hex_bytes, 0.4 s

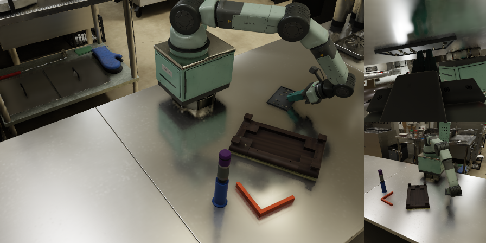R 458 851 1147, -64 61 47, -59 0 -81, 6. Camera 882, 0 65 76, 100 0 0

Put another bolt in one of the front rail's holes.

736B0E66D8F1B1F8F0FF5
